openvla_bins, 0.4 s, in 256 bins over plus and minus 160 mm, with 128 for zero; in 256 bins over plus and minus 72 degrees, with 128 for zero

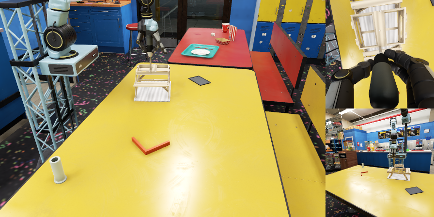R -81 -347 1477, 3 87 49, 97 8 -21, 24, tips 0 -22 175, 30 19 177, 0 25 178, -30 105 172. Base. Camera 729, -1 -87 -49

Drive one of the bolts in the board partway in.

126 128 130 128 145 138 15 128 128 128 128 128 128 128 128 128 128 128 128 128 128 128
